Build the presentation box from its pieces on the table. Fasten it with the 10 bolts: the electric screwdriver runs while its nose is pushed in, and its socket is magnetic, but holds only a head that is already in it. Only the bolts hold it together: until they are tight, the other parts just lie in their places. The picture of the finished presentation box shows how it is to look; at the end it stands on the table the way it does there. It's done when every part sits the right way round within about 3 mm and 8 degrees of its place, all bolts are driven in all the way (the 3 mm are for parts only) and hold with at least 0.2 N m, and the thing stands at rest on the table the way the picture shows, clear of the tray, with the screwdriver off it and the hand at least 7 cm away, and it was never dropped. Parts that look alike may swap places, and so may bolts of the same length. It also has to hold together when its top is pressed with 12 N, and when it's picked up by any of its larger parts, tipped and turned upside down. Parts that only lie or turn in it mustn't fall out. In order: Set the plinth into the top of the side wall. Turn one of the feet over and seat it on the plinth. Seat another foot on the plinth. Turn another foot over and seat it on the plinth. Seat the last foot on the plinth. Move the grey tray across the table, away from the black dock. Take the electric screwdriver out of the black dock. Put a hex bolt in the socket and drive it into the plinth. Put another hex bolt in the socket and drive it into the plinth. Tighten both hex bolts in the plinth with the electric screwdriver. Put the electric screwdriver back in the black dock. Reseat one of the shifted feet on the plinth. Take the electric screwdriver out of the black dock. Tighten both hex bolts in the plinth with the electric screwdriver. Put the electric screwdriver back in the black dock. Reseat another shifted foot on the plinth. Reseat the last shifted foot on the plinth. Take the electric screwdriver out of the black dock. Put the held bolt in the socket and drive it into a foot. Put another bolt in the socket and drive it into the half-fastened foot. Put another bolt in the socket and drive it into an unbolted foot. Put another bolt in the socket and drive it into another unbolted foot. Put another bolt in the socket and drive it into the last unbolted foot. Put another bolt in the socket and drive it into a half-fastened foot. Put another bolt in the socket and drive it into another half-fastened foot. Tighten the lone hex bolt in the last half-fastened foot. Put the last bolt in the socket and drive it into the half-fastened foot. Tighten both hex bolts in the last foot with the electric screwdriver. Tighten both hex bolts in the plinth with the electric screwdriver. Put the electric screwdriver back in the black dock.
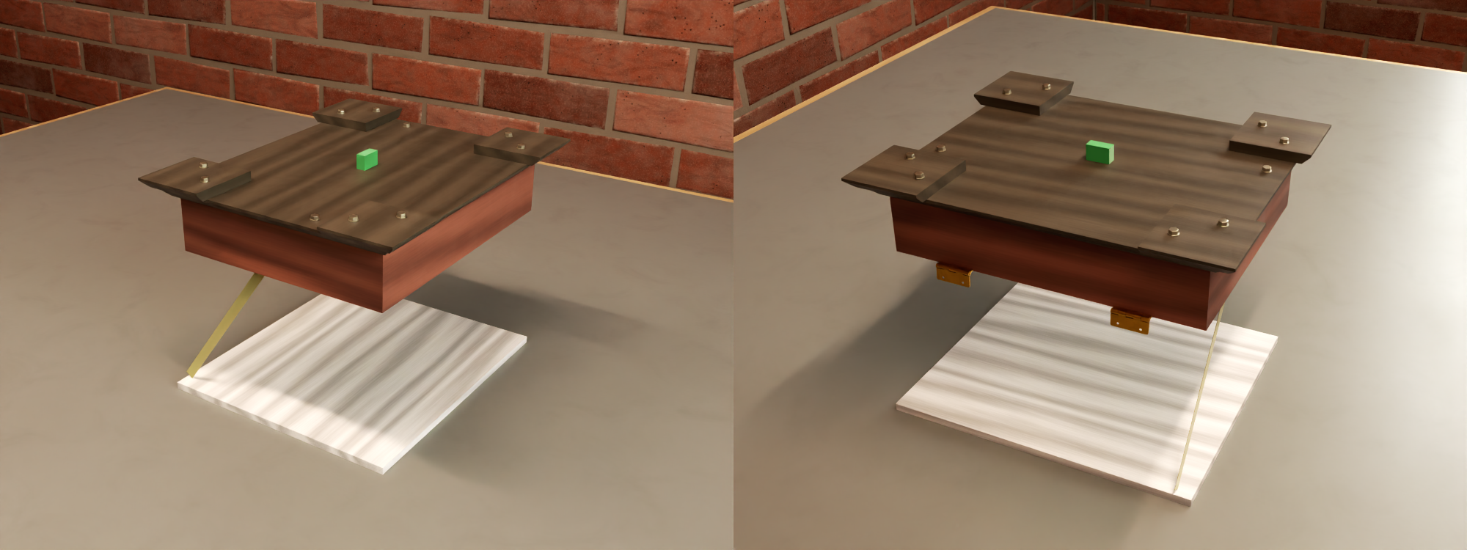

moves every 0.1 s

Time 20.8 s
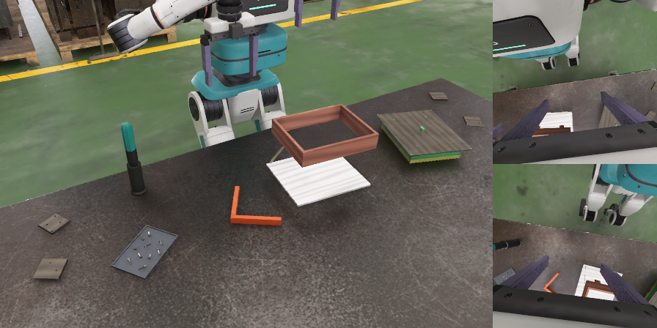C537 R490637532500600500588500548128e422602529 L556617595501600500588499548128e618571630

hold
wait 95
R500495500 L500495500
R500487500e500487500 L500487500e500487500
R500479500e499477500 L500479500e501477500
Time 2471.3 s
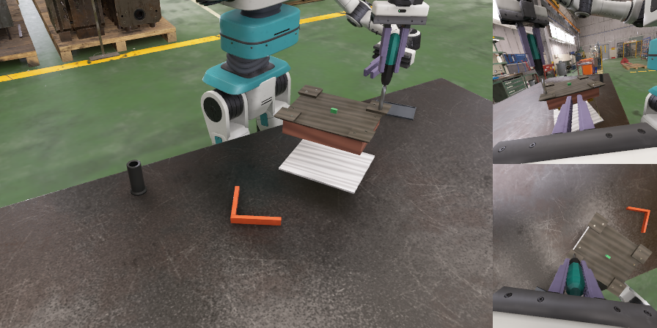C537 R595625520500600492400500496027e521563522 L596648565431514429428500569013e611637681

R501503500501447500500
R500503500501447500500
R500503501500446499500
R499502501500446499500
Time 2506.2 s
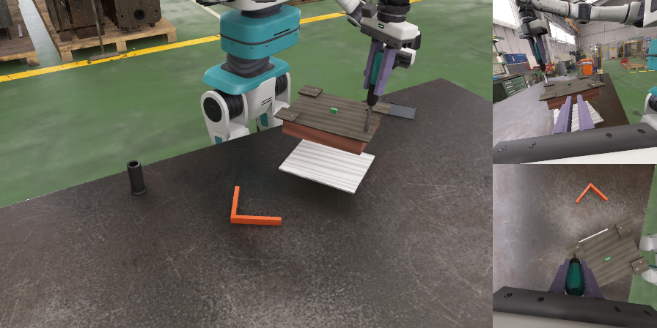C537 R579625491494600497453500588027e511566514 L596648565431514429428500569013e611637681

hold
hold
hold
hold
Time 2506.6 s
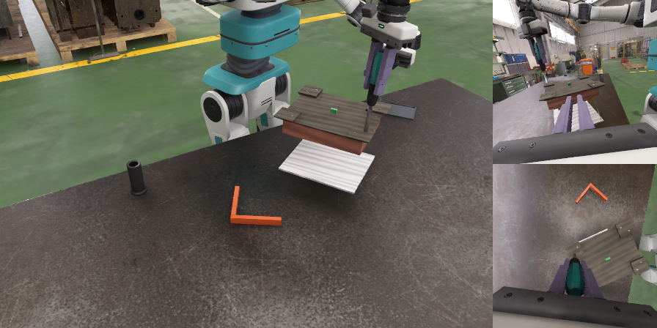C537 R579625491494600497453500588027e511566514 L596648565431514429428500569013e611637681

hold
R500499500500485500500
R501499501500464500500
R501499501500453500500
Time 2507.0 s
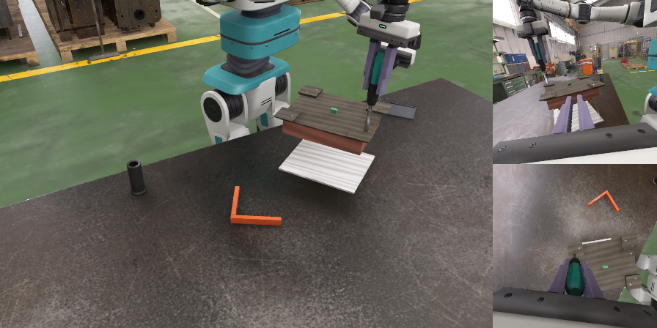C537 R579625491495600494425500566027e510566514 L596648565431514429428500569013e611637681

R501499501501450500500
R500499500501450500500
R500499501501450499500
R500499501501450499500
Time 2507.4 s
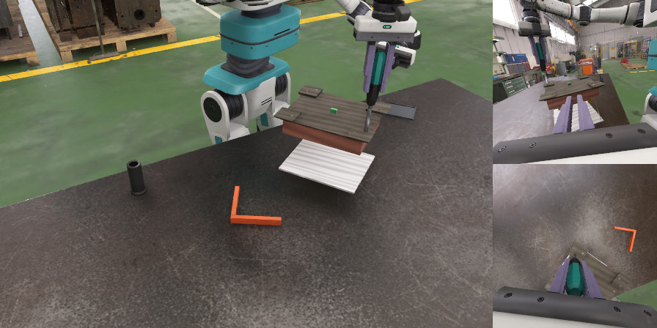C537 R579625491501600493400500496027e506567511 L596648565431514429428500569013e611637681

R500499501501450500500
R500499501501449500500e494499497
R500499501501449500500
R499499502501450500500
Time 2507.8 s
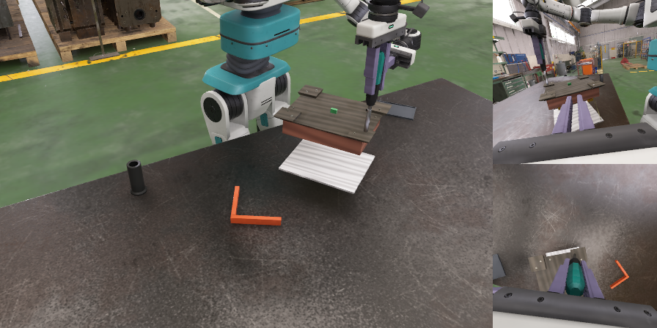C537 R579625490505600495432500427027e503568510 L596648565431514429428500569013e611637682

R499499502500450500500
R499499501500450500500
R499499501501450501500
R499500501501449501500
